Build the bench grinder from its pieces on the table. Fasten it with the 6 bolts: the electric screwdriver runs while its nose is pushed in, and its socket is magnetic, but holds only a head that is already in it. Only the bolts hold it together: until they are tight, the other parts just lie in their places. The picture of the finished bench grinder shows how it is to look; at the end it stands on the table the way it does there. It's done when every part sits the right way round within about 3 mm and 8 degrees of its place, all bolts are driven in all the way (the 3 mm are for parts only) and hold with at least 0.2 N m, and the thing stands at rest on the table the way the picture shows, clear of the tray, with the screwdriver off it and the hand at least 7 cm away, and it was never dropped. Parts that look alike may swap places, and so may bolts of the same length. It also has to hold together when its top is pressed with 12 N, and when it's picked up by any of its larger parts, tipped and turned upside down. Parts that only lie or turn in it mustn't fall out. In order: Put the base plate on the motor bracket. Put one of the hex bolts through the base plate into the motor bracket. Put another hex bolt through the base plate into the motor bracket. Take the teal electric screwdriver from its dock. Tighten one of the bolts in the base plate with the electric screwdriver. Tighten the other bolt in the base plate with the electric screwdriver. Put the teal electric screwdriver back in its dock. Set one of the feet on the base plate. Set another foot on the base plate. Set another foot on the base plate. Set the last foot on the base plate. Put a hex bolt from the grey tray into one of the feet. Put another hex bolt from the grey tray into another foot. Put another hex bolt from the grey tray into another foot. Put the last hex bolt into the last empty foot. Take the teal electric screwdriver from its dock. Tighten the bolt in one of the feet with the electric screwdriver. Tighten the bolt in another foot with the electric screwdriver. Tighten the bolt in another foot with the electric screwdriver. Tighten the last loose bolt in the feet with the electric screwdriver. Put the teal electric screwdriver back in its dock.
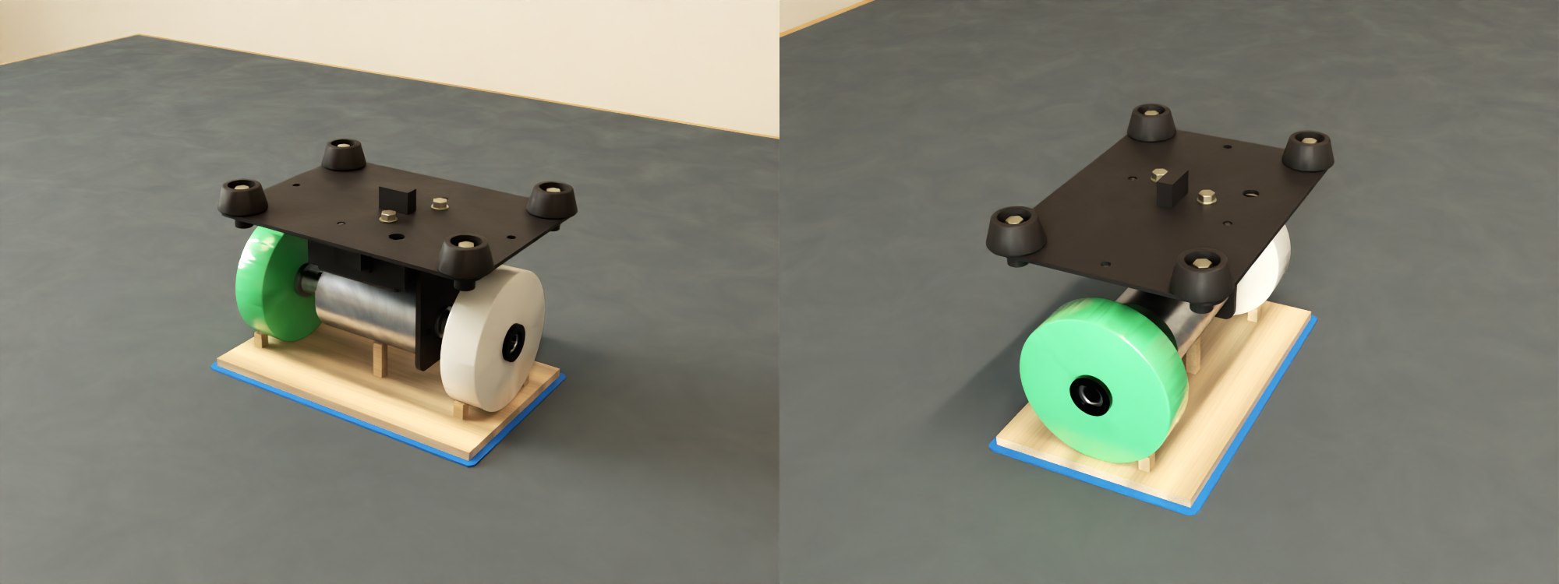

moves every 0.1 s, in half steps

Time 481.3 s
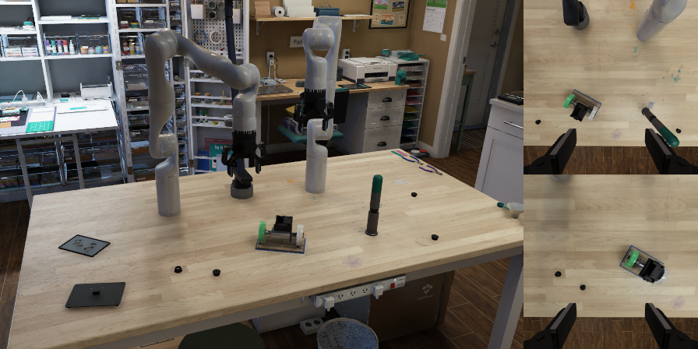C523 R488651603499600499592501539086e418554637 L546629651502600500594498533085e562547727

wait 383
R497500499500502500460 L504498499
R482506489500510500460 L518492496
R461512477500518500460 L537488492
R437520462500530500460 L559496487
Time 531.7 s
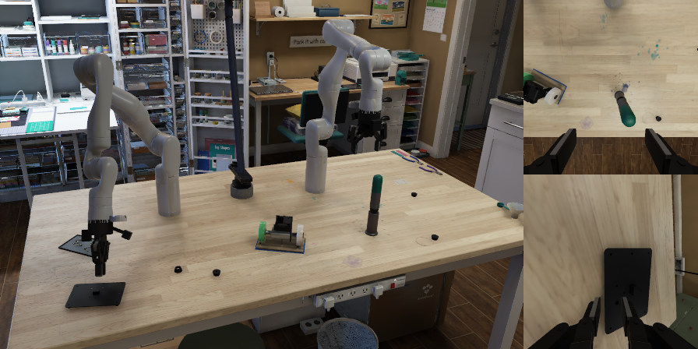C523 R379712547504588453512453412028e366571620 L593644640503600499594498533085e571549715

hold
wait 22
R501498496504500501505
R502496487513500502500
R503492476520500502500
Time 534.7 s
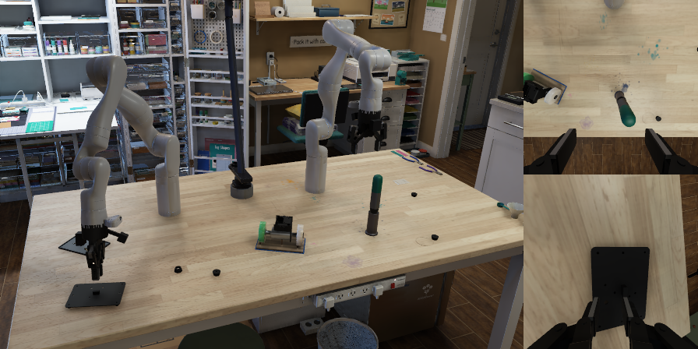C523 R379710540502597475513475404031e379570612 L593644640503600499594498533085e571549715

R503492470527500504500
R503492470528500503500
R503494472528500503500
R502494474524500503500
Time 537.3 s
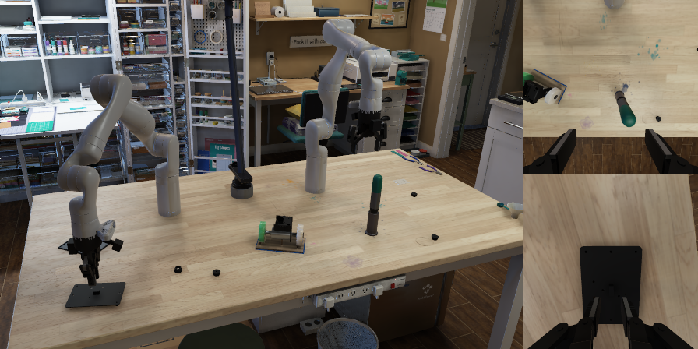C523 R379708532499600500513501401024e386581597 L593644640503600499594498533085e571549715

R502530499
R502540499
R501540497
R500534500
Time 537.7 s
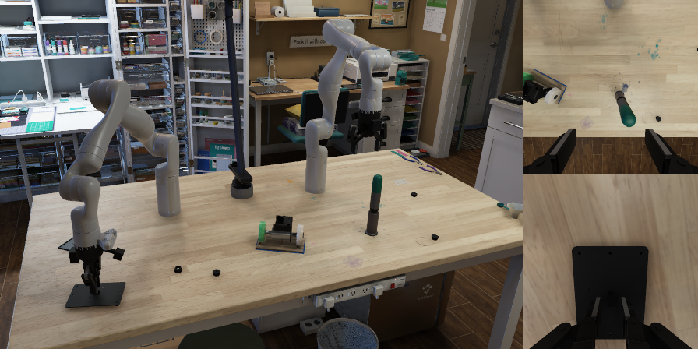C523 R380716532500600501513501401025e385585594 L593644640503600499594498533085e571549715

R501524502
hold
hold
hold
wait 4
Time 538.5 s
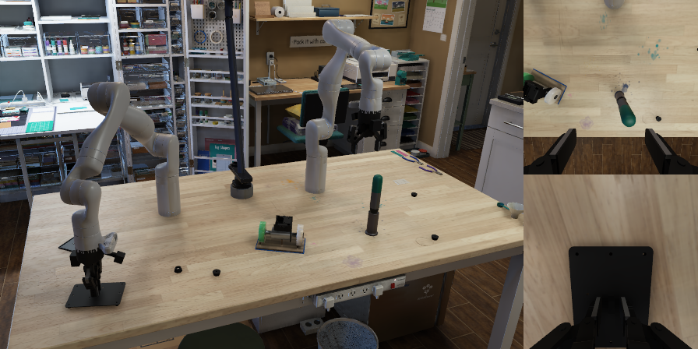C523 R380718532499600501513501401025e385586593 L593644640503600499594498533085e571549715

hold
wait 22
R500488500
R500474500
R499460498
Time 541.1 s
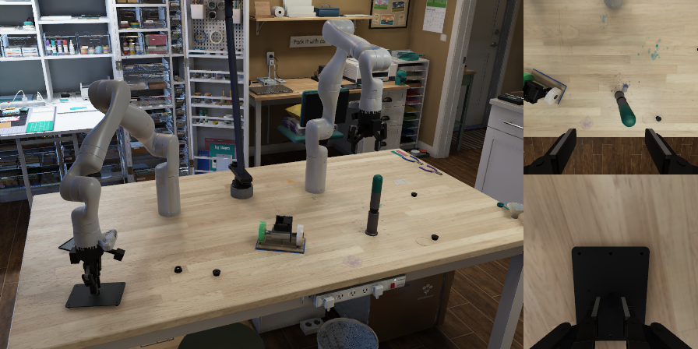C523 R380715532499600500513500401025e385585594 L593644640503600499594498533085e571549715

R500458500500500500506
R500466500
R500474500
R499488498
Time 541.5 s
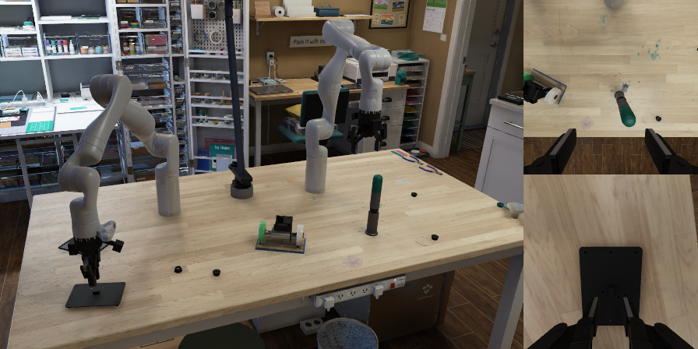C523 R380708532499600500513500401031e386582597 L593644640503600499594498533085e571549715

hold
hold
hold
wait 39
R500502500500500500494
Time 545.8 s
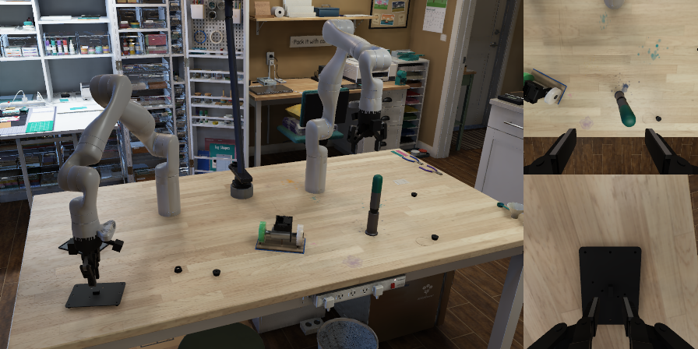C523 R380708531499600500513501401031e385582597 L593644640503600499594498533085e571549715

R501512502
R503526501
R503538501
R500540500
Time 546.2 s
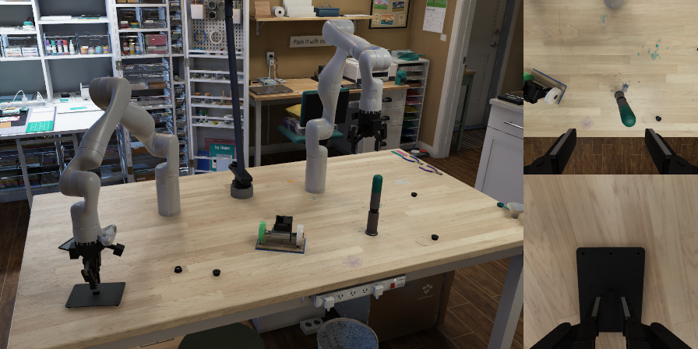C523 R380713532499600501513501401025e385584595 L593644640503600499594498533085e571549715

R500534500
R501526502
R500510500
hold
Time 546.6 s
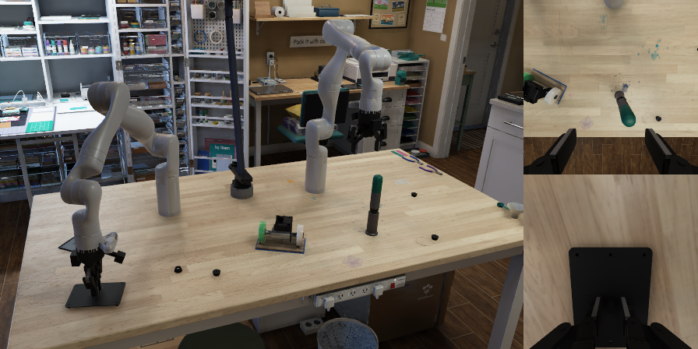C523 R380718532499600501513501401025e385586593 L593644640503600499594498533085e571549715

hold
hold
Re488502502
hold
hold
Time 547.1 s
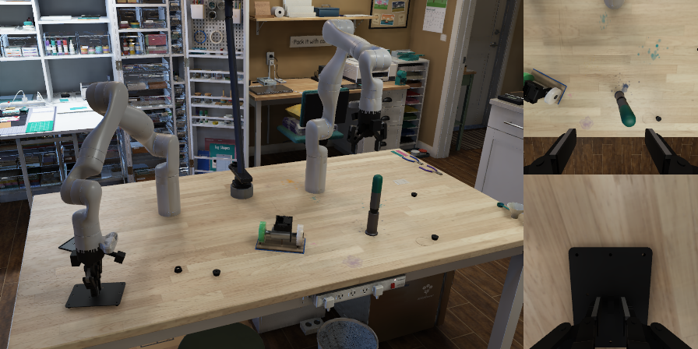C523 R380718532499600500513500401025e383586594 L593644640503600499594498533085e571549715

hold
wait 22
R500490500
R500478500
R499464498
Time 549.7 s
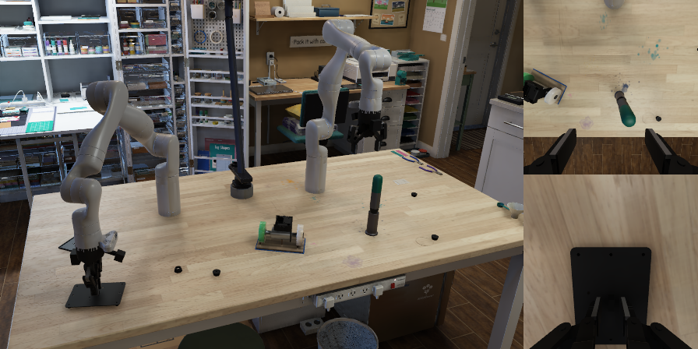C523 R380716532499600500513500401025e383585594 L593644640503600499594498533085e571549715

R500460500500500500506
R500462500
R501472502
R500486500
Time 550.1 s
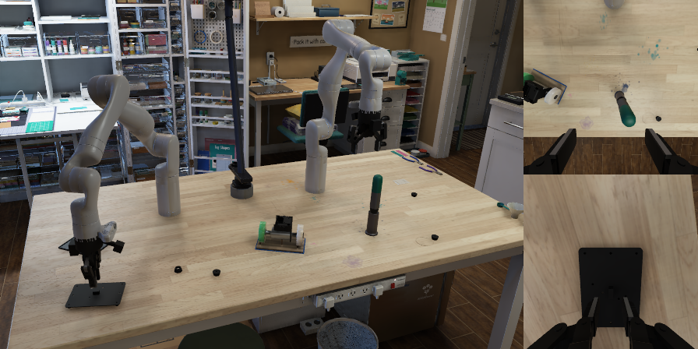C523 R380709532499600500513500401031e384582598 L593644640503600499594498533085e571549715

R500494500
R500500500
hold
hold
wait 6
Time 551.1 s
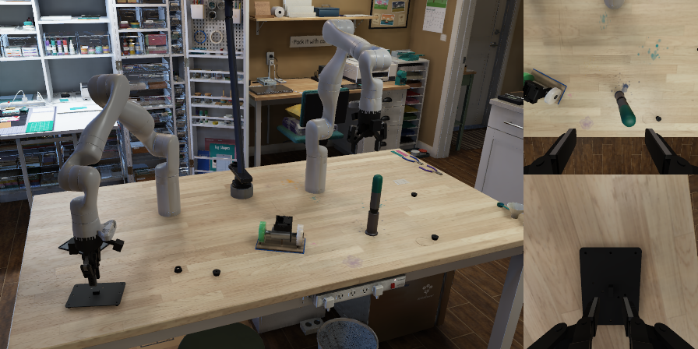C523 R380708532499600500513500401031e384581598 L593644640503600499594498533085e571549715

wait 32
R500502500500500500494
R500514500
R500528500
R501538502
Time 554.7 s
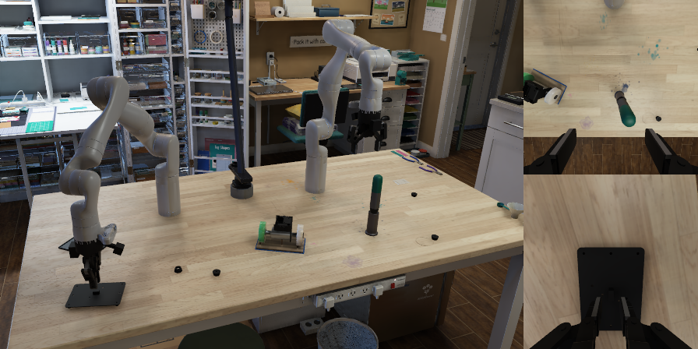C523 R380712532499600501513501401025e384583596 L593644640503600499594498533085e571549715

R499538498
R500534500
R501528502
hold
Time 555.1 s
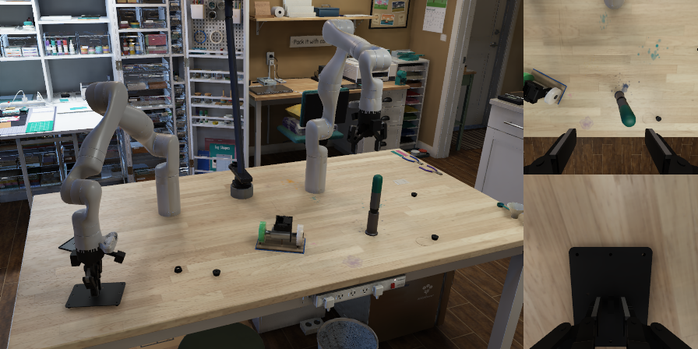C523 R380718532499600500513500401025e383586594 L593644640503600499594498533085e571549715

R500504500
hold
hold
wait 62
R500500500500500500476
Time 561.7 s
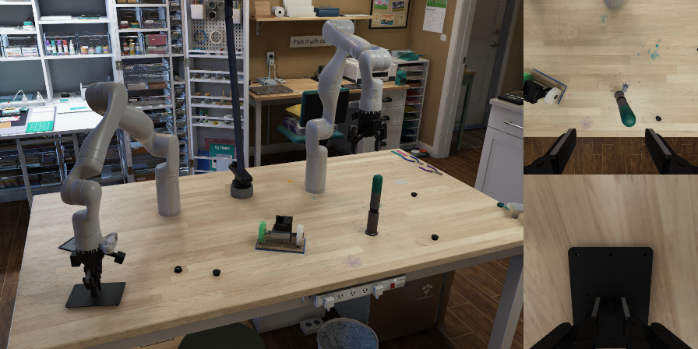C523 R380718532499600500513500401025e383586594 L593644640503600499594498533085e571549715

hold
hold
hold
hold
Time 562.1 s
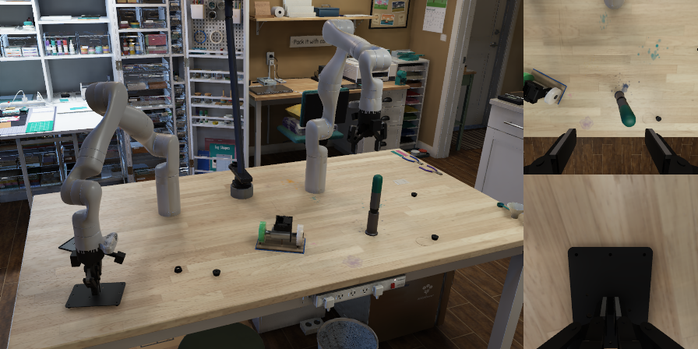C523 R380718532499600500513500401008e383586594 L593644640503600499594498533085e571549715

hold
R500498500
R501480502500502500500
R505456503500506500500
R516430503500520500500
